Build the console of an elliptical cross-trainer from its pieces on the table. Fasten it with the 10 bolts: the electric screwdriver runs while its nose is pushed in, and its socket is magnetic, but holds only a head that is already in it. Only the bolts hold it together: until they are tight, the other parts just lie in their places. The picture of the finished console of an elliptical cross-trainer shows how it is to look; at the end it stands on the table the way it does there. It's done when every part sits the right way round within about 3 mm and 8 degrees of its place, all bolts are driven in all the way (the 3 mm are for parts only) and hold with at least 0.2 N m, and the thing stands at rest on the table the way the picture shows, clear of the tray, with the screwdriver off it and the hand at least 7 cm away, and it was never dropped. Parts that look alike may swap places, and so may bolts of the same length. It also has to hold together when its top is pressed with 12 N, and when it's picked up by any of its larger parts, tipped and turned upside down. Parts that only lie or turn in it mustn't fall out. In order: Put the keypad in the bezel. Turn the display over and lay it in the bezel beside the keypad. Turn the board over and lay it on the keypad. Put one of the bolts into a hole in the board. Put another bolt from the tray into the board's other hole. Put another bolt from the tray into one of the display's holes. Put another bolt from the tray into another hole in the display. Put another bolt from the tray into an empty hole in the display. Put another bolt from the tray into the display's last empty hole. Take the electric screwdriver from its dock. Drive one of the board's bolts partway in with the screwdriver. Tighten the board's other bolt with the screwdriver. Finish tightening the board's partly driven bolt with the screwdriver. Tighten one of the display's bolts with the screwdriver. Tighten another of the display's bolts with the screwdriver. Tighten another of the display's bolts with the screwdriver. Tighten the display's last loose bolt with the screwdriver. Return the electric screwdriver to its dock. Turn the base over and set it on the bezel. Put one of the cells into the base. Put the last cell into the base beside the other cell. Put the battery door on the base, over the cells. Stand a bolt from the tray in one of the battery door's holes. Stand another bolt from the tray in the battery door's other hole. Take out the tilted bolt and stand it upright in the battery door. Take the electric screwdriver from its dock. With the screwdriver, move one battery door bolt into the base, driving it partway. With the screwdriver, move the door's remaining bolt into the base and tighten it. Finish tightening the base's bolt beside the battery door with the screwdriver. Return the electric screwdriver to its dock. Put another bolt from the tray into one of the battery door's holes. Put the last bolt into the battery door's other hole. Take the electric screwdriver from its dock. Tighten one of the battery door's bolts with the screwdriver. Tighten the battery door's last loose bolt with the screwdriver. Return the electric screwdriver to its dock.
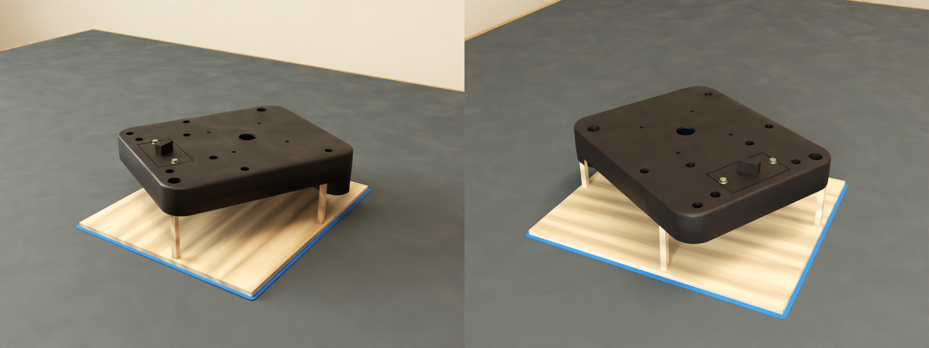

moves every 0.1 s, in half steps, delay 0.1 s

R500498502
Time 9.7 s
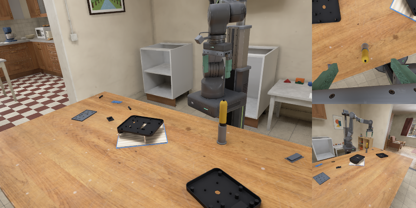C523 R559570472501600499447501585110e581487558

hold
R500500502
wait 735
B498506500
B494518500
B490531500
B486542500
B483550500
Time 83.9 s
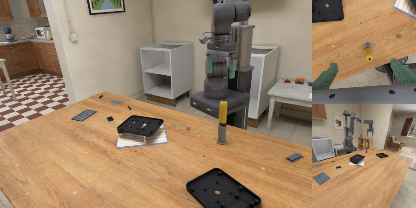C523 R564570467501600499447502585110e587487553

B482555500
B482555500
B482553500
B484547500
B488538500
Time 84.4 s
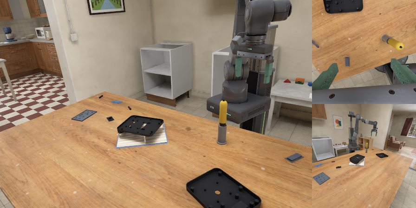C523 R589570447501600499447501585110e611487533

B492526500
B495513500
hold
hold
hold
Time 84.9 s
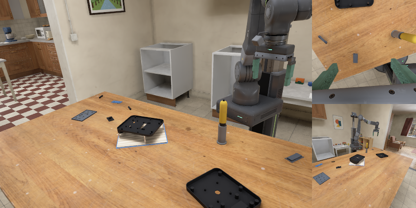C523 R599570439501600499447501585110e621487525

hold
hold
hold
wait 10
R500498502
R500492502
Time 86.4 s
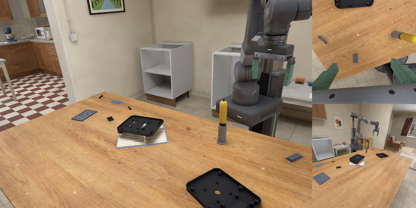C523 R599570439501600499447501585110e621487525

R502484502500500500468
R502478500500504500500
R503480496500508500500
R516500472500512500500
R533522442500518500500
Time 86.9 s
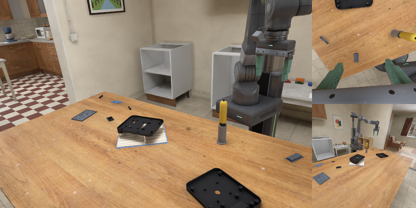C523 R599566438501600499450501586078e621487525

R542538427500522500500
R542546425500524500500
R541558431498522500500
R538566435498520500500
R538568437498522500500
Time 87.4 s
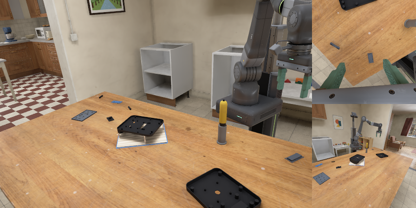C523 R610577420500600500468500595078e623492507

R536568439498522500500
R537570441498522500500
R539570441498522500500
R539570445498522500500
R534572449498522500500
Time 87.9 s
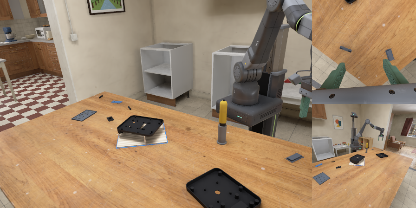C523 R621597402500600500489500599078e628503487

R528578452498522500500
R525584455500524500500
R524588463498524498500
R523592469498522500500
R520592473498522500500
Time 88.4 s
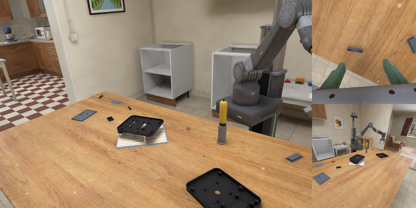C523 R629620389500600500512500599078e633518470

R518590476498522500500
R515576480498518500500
R513562482500514500500
R510542487500510500500
R505524493498506500500
